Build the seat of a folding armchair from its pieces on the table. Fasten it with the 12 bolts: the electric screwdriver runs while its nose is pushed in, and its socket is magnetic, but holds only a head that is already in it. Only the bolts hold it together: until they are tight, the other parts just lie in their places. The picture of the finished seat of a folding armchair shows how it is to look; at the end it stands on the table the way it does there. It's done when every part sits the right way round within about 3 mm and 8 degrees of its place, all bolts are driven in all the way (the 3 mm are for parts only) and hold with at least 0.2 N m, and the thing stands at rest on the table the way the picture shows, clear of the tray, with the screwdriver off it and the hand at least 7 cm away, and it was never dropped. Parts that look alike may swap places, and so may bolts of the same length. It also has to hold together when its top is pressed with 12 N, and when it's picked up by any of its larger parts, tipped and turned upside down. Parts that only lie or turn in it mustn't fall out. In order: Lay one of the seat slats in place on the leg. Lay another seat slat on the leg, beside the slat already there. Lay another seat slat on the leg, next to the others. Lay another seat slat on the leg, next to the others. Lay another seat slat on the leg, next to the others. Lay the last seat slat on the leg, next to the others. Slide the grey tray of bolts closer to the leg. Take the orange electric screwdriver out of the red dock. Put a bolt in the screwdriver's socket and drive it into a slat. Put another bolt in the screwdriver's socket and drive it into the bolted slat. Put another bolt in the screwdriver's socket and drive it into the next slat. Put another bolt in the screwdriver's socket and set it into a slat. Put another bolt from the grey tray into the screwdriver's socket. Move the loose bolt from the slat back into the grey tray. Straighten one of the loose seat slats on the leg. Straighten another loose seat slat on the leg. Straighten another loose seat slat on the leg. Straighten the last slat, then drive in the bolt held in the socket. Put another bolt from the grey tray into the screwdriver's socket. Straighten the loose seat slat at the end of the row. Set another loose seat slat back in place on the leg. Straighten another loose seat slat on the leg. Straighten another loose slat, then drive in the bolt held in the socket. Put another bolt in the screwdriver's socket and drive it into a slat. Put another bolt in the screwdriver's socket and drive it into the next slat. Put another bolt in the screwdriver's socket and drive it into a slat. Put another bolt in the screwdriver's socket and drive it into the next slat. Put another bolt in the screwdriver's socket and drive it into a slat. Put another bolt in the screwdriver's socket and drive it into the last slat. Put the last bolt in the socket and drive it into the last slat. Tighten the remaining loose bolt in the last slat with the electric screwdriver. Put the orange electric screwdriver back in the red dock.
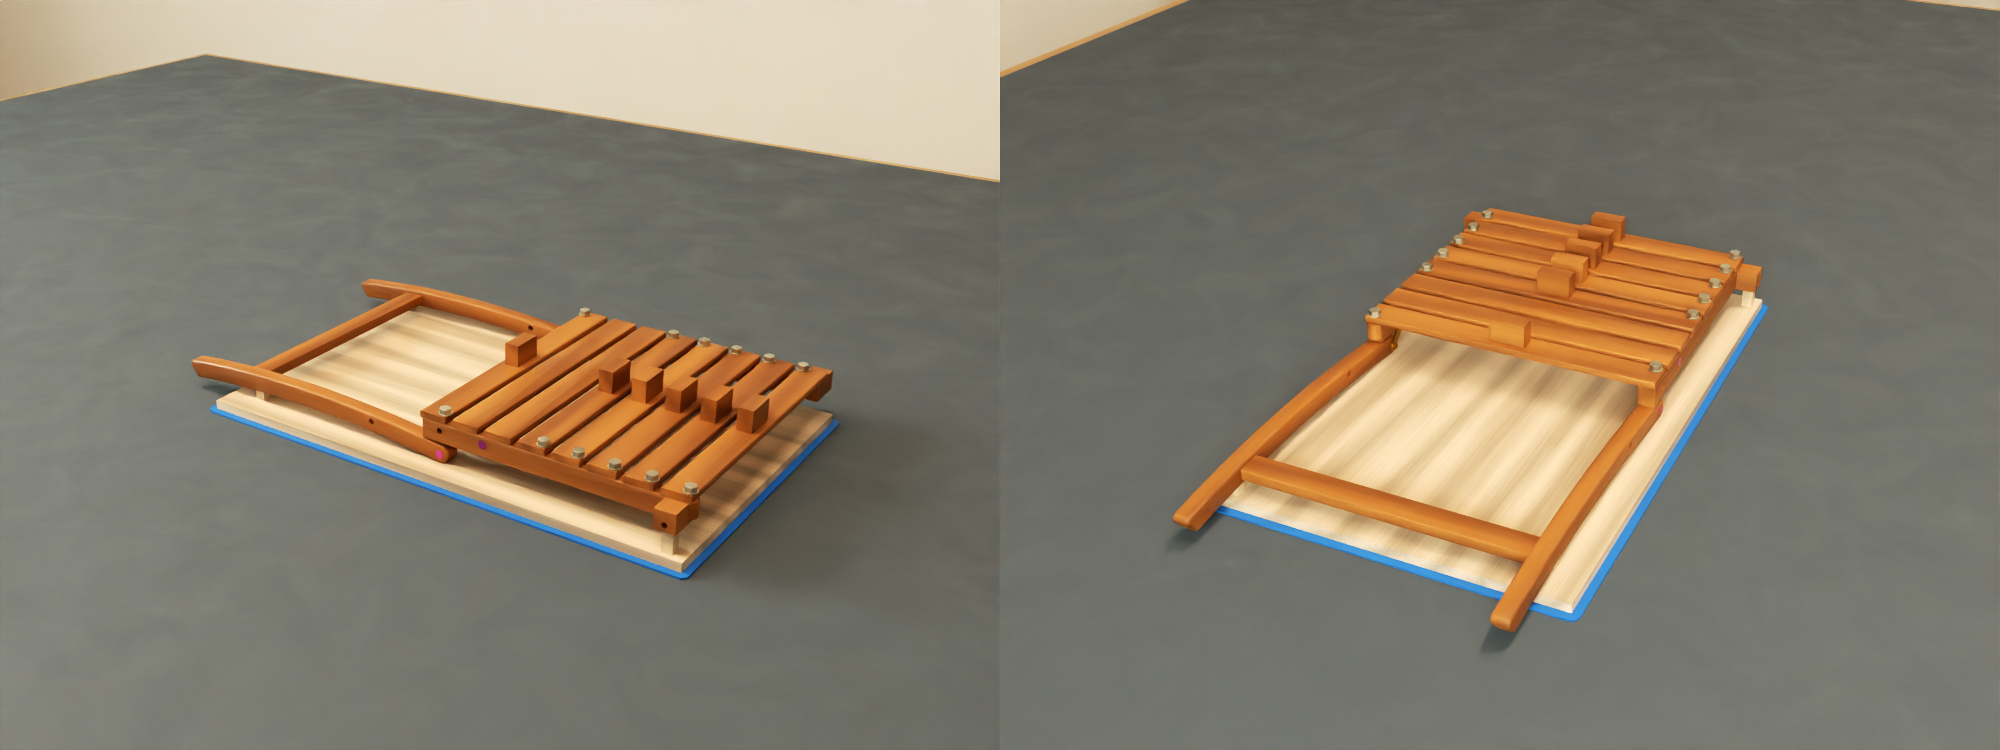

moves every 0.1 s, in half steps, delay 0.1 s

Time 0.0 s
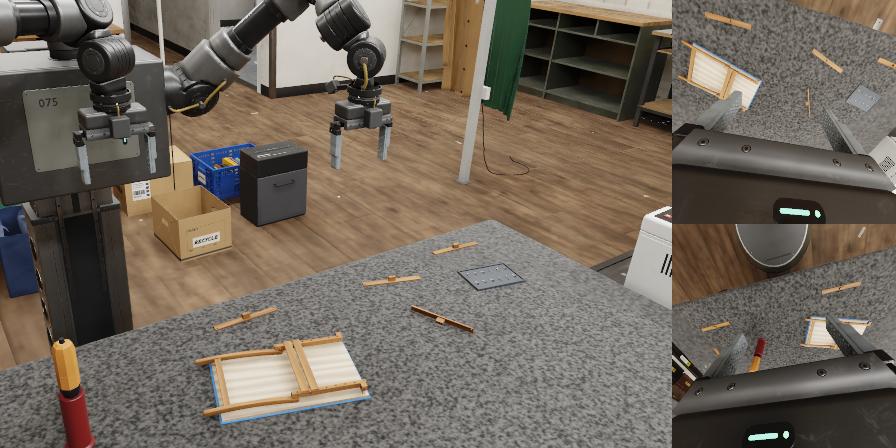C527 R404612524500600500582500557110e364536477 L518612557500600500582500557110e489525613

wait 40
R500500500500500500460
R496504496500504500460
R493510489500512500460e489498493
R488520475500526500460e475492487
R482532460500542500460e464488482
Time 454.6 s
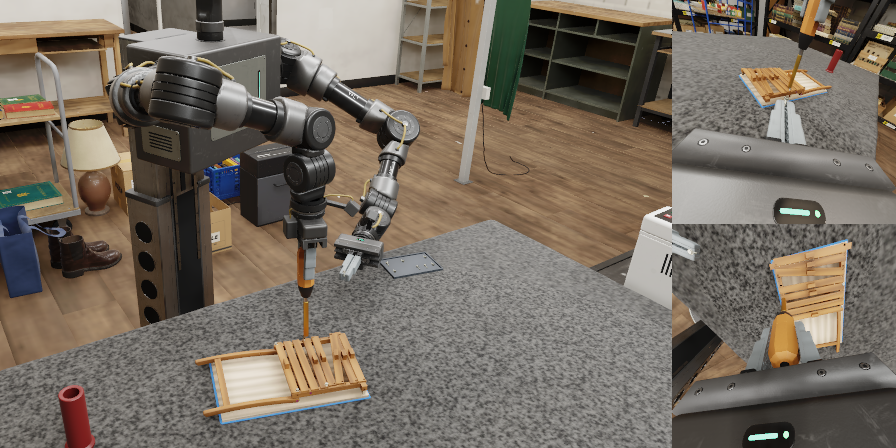C527 R493656517500600500530500404031e445561490 L514680554466516407406500534002e550629666

R502498502
R500498504
hold
R498498504
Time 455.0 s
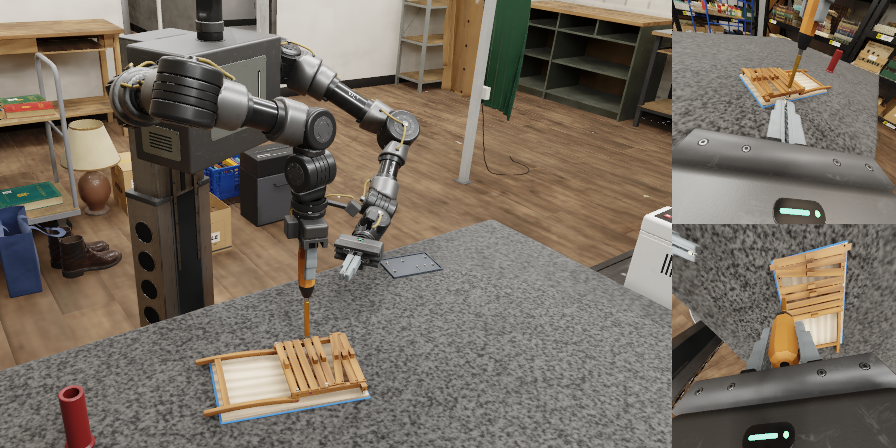C527 R494656517500600500530500404031e446561490 L514680554466516407406500534002e550629666

R496498502
R498498498
R500498496
R502498496
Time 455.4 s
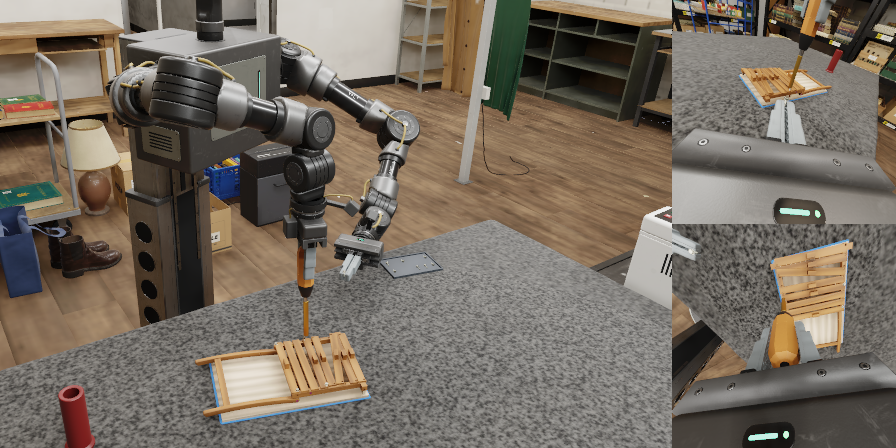C527 R493656517500600500530500404031e445561490 L514680554466516407406500534002e550629666

R502498500e504494504
R502498502
R502498504
R498498504
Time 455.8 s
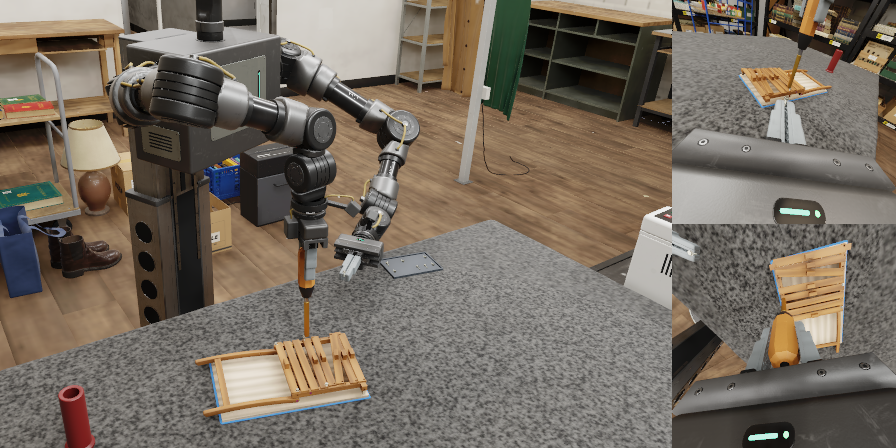C527 R494656517500600500530500404031e446561490 L514680554466516407406500534002e550629666

hold
R496498500
R498498498
R498498496
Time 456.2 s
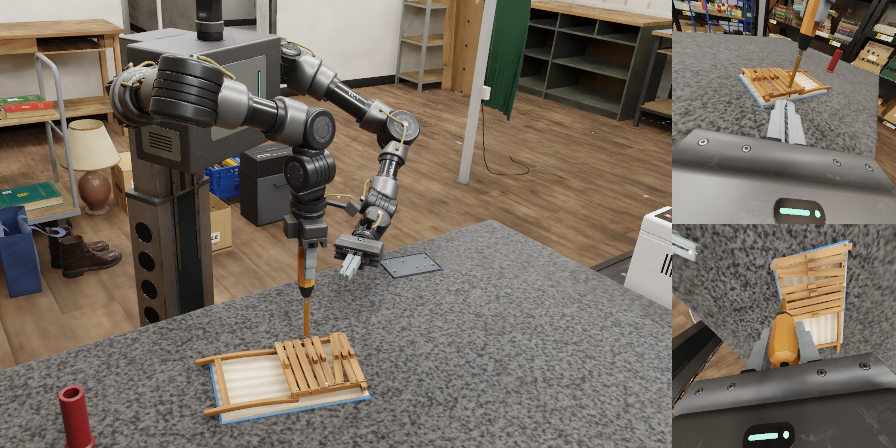C527 R493656517500600500530500404031e445561490 L514680554466516407406500534002e550629666

R500498496
R502500500
hold
R501500506
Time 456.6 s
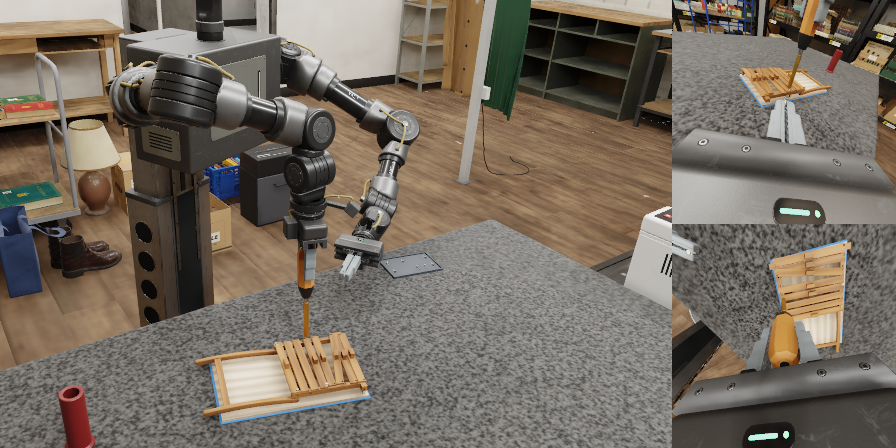C527 R493656517500600500530500404031e446561490 L514680554466516407406500534002e550629666

R499500506
R498500504
R496500500
R498500498
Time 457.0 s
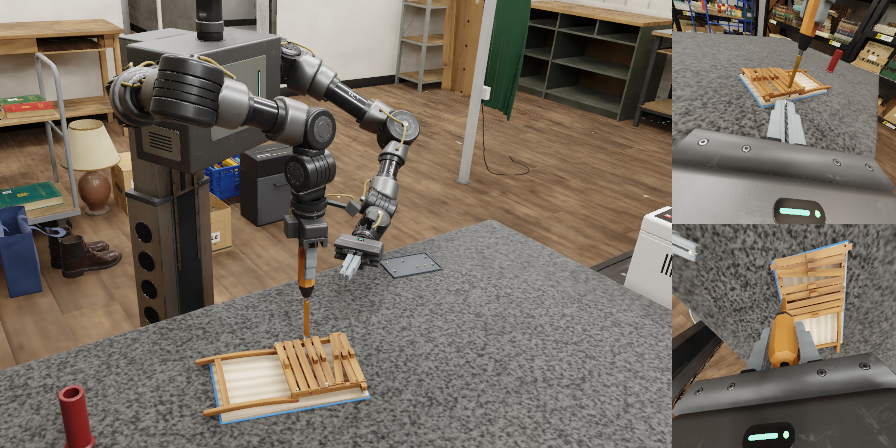C527 R493656518500600499530499404031e446561490 L514680554466516407406500534002e550629666

R502500498
hold
hold
hold
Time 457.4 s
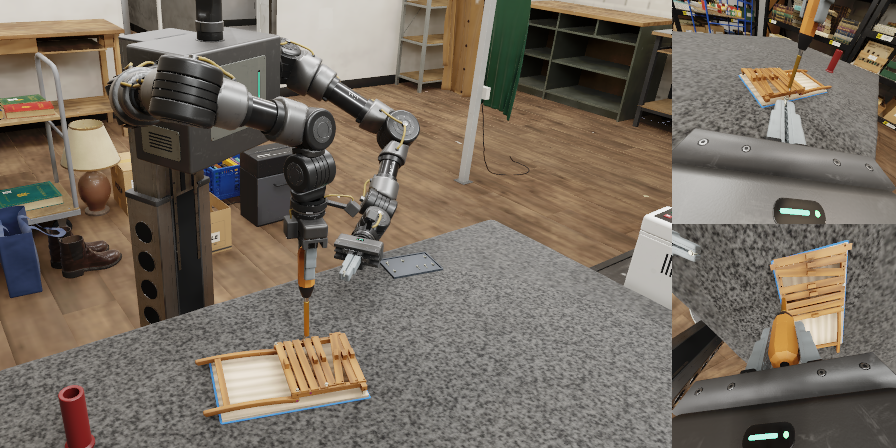C527 R494656517500600500530500404031e446561490 L514680554466516407406500534002e550629666

hold
hold
hold
hold
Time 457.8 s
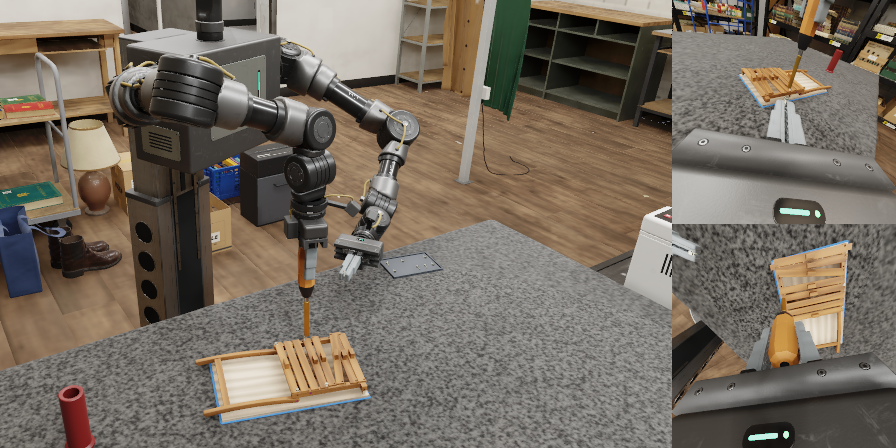C527 R494656517500600500530500404031e446561490 L514680554466516407406500534002e550629666

hold
hold
hold
hold
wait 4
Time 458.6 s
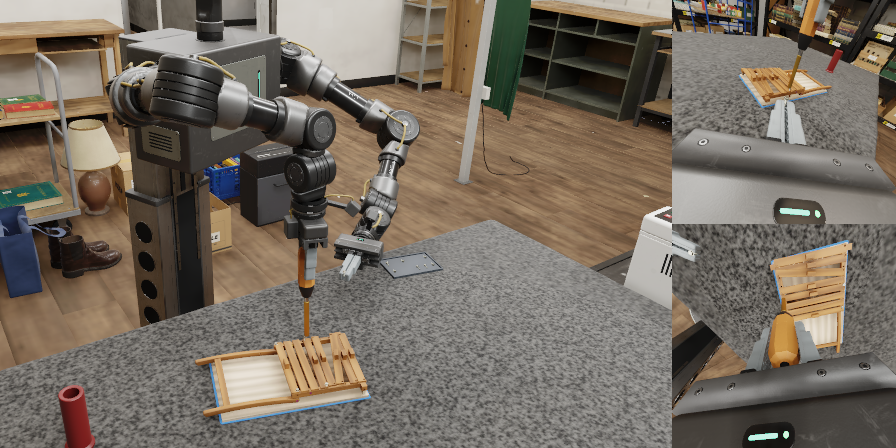C527 R494656517500600500530500404031e446561490 L514680554466516407406500534002e550629666

hold
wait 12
R500498500
R498496500
R500494502
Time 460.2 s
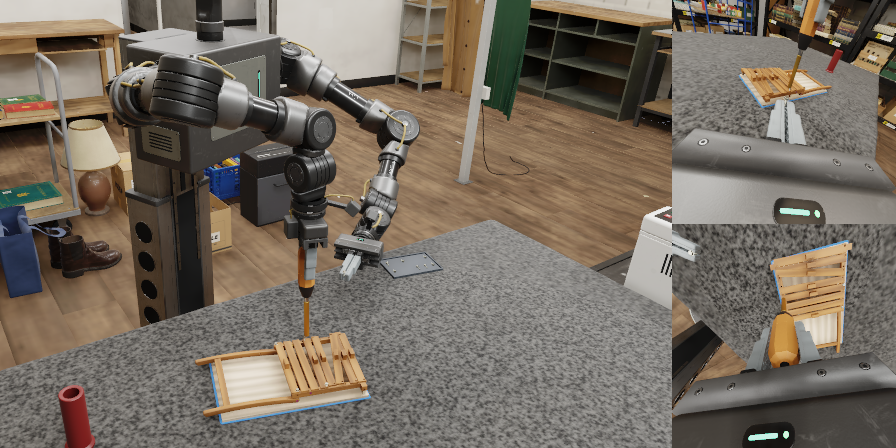C527 R493656517500600500530500404031e446561490 L514680554466516407406500534002e550629666

hold
hold
R500496502
hold
hold
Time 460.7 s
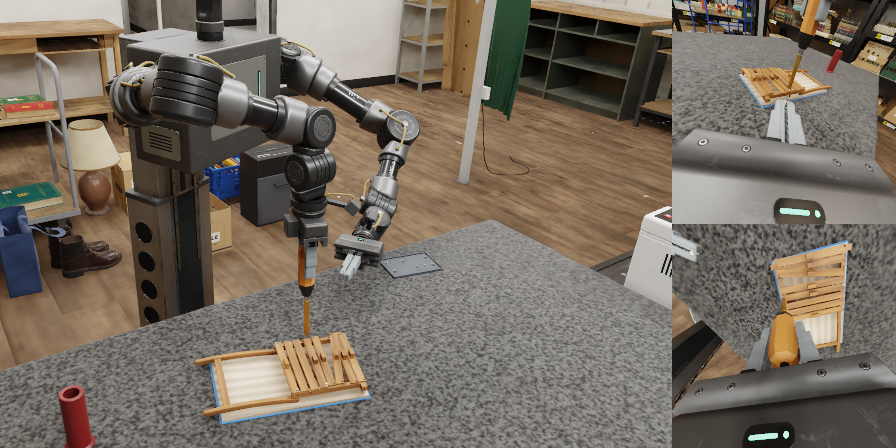C527 R494655518500600500530500404031e446560490 L514680554466516407406500534002e550629666

hold
R500498500
R500496498
hold
R500496496
hold
R500498498
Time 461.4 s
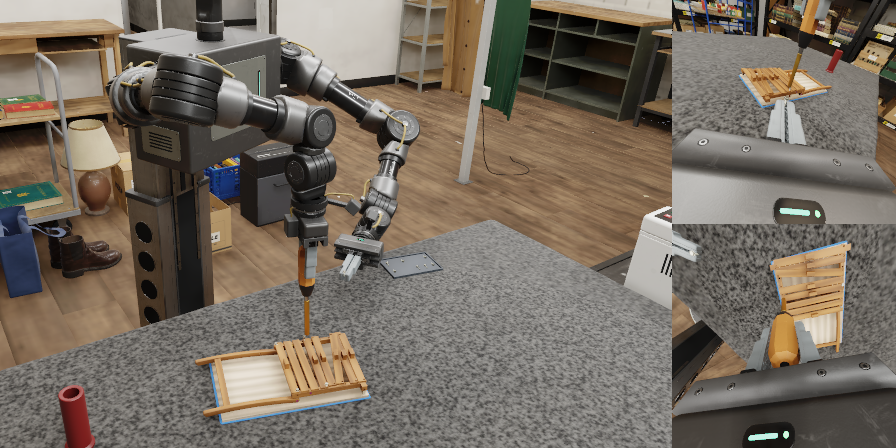C527 R494655517500600500530500404031e445560490 L514680554466516407406500534002e550629666

hold
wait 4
R500496500
R502494496
R505492492
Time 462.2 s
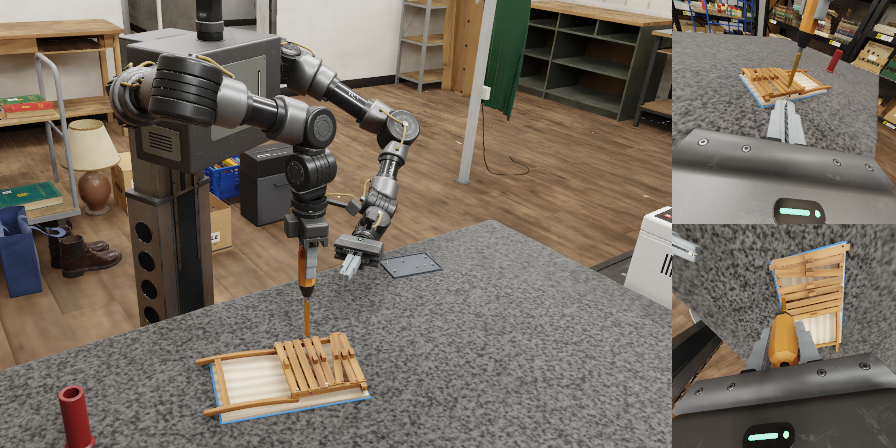C527 R494655517500600500530500404031e445560490 L514680554466516407406500534002e550629666

R505492488
R503492490
hold
hold
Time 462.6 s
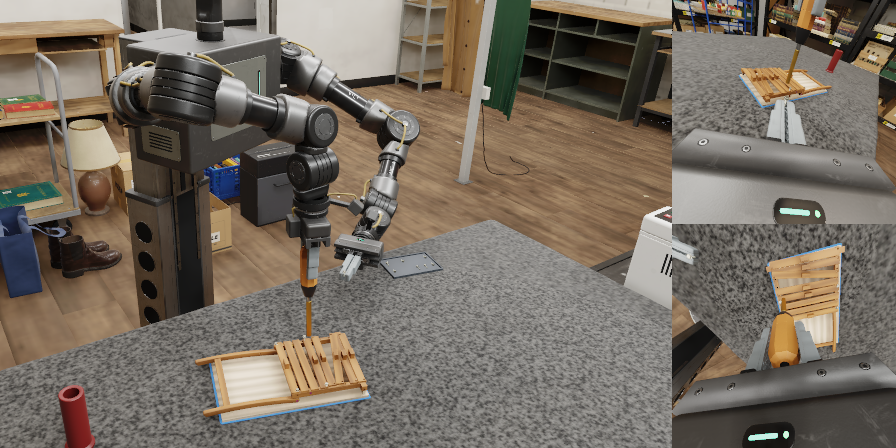C527 R495654515500600500529500404031e445560490 L514680554466516407406500534002e550629666

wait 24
R498498504
R495500508
R493502511
R491504511
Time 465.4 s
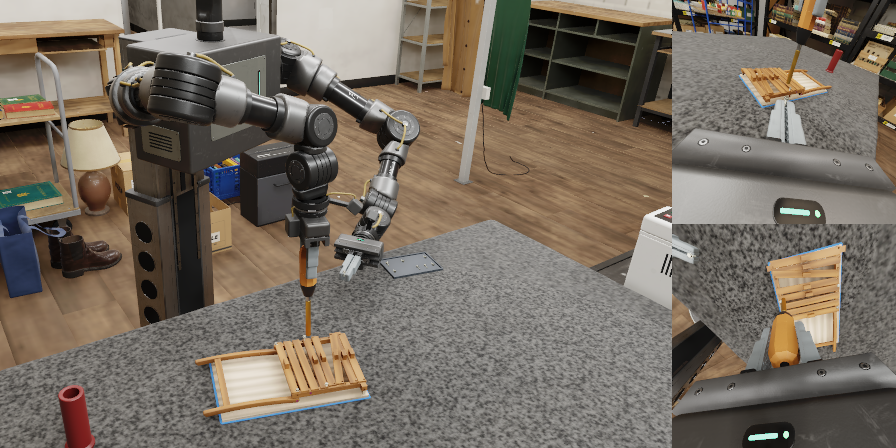C527 R494654516500600500530500404031e445560490 L514680554466516407406500534002e550629666

R493506509
R495506506
R500504502
R502500500
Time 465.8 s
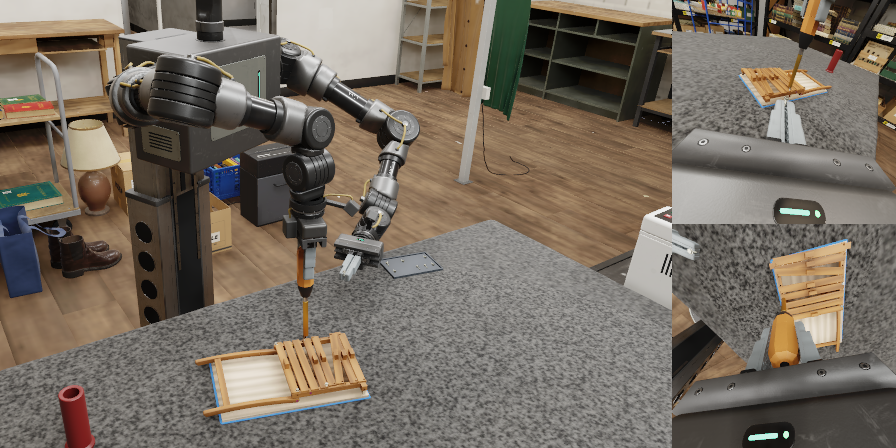C527 R493656517500600500530500404031e445561490 L514680554466516407406500534002e550629666

R504498500
R502498502
R502498504
hold
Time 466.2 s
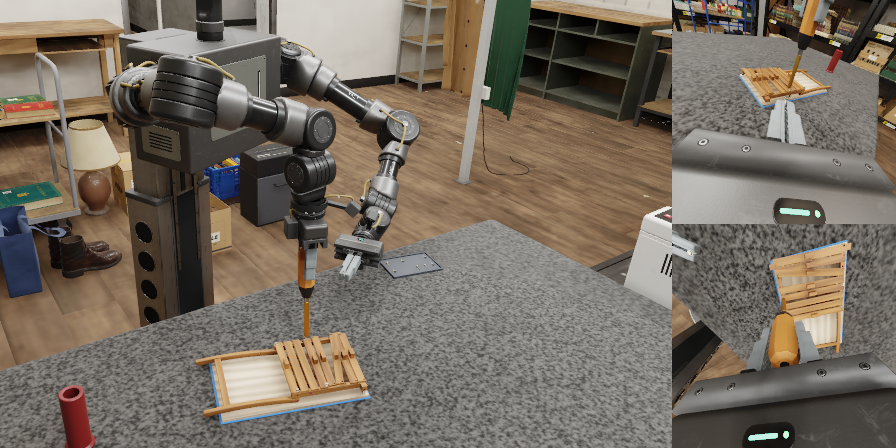C527 R494656517500600500530500404031e446561490 L514680554466516407406500534002e550629666

R498498502
hold
hold
R500498498
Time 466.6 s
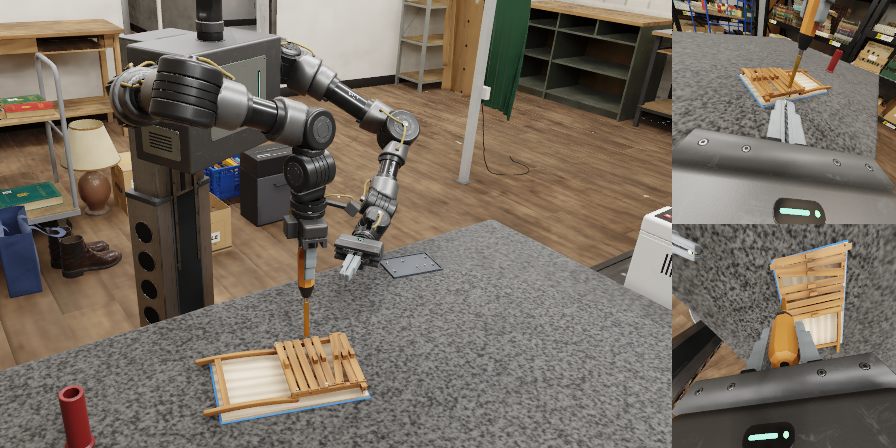C527 R493656517500600500530500404031e445561490 L514680554466516407406500534002e550629666

hold
R502498498
R504500502
hold
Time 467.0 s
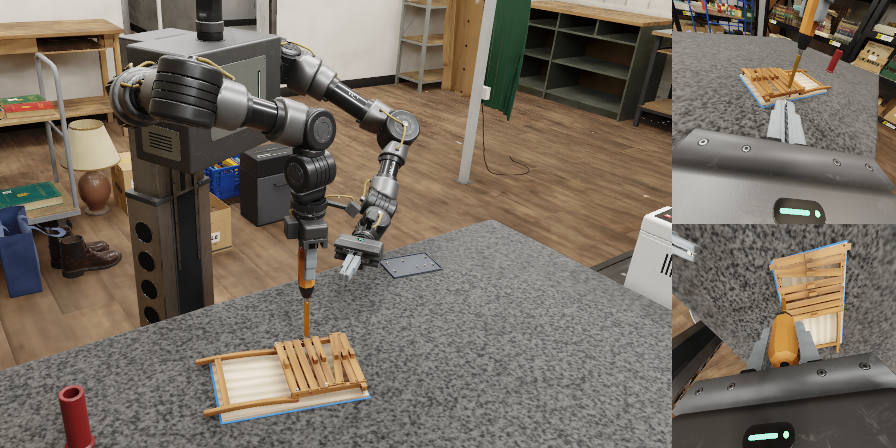C527 R494656517500600500529500404031e445561490 L514680554466516407406500534002e550629666

R500500504
hold
hold
R498500498
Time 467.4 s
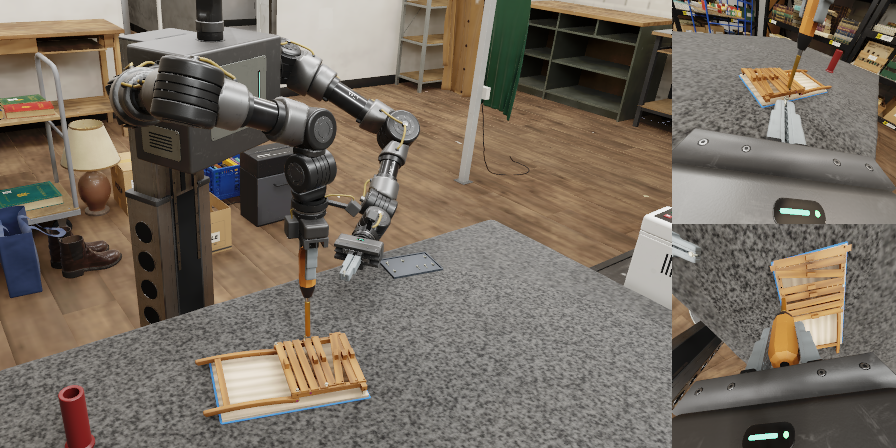C527 R494656517500600500530499404031e446561490 L514680554466516407406500534002e550629666

hold
R498500496
R500500498
R500500500
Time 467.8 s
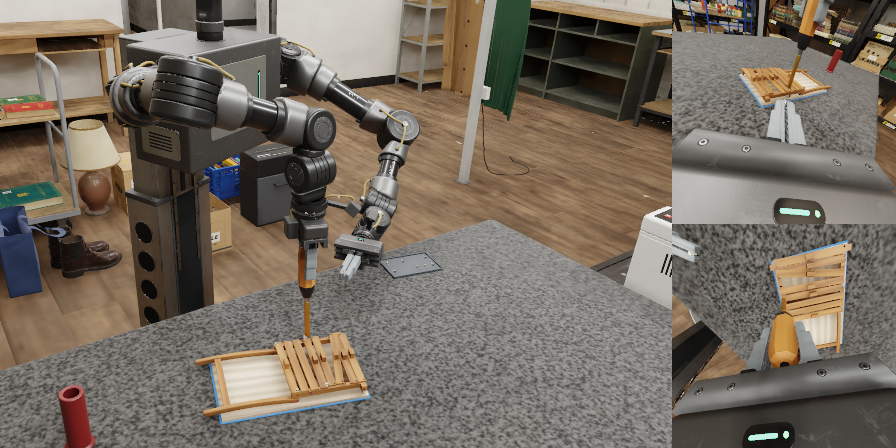C527 R494656517500600500529500404031e445561490 L514680554466516407406500534002e550629666

R502500504
R499500506
R498500504
R496500502
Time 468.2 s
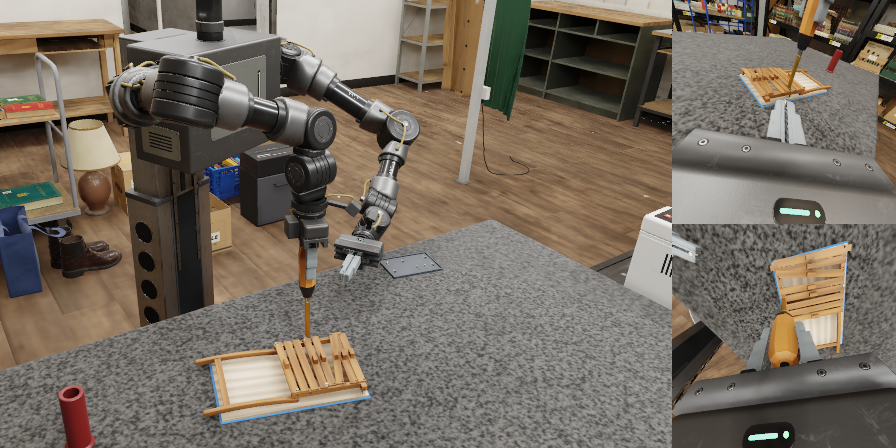C527 R494656518500600499530499404031e446561490 L514680554466516407406500534002e550629666

R496500498
R498502498
R500502498
hold
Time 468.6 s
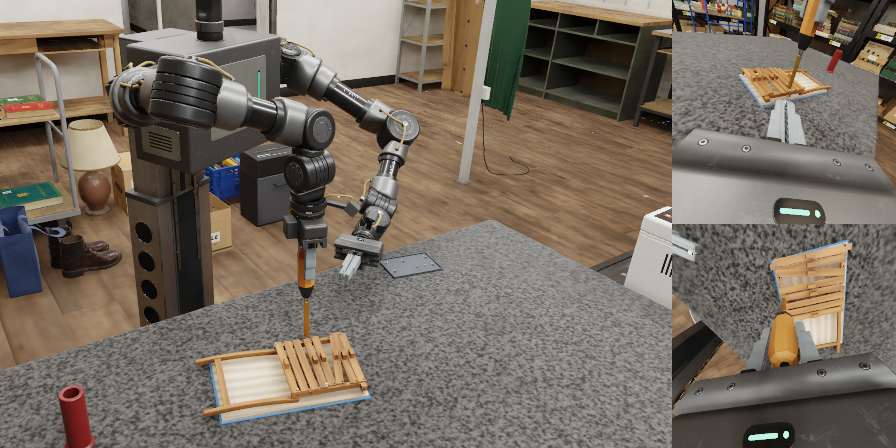C527 R493656517500600500530500404031e445561490 L514680554466516407406500534002e550629666

hold
hold
hold
hold
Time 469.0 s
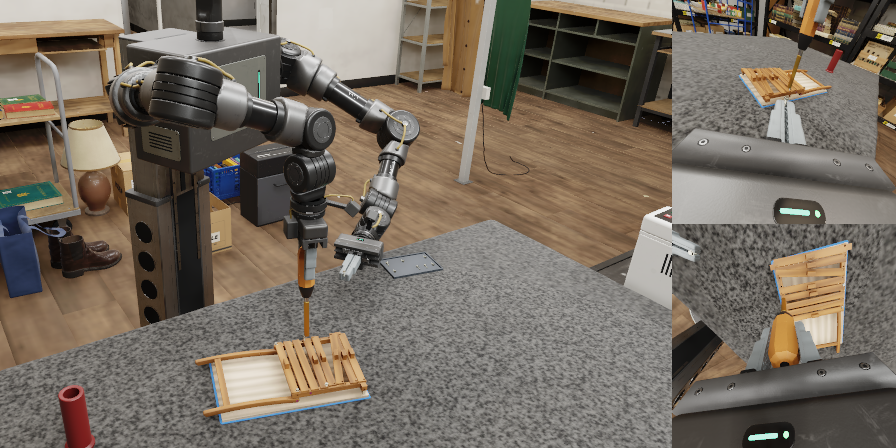C527 R493656517500600500530500404031e445561490 L514680554466516407406500534002e550629666

hold
hold
hold
hold
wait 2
